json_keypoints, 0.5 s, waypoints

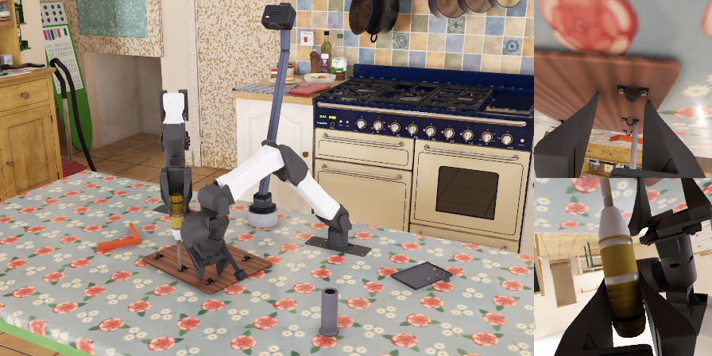R 445 -14 948, 70 52 -50, -60 80 0, 36. L 450 91 784, -25 -46 -85, 90 -45 -2, 56. Camera 1764 1012 1600, -83 -47 -32, -49 87 -1
{"right": {"points": [361.3, -76.2, 1007.8, 461.6, -36.1, 948.5, 427.8, 8.7, 948.3]}, "left": {"points": [480.3, 146.3, 885.9, 484.5, 73.7, 783.1, 416.5, 107.5, 784.5]}}

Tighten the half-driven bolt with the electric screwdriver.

{"right": {"points": [361.0, -76.4, 1008.5, 458.4, -32.7, 949.2, 430.9, 4.4, 949.2]}, "left": {"points": [480.3, 146.2, 885.9, 484.4, 73.7, 783.1, 416.4, 107.6, 784.6]}}
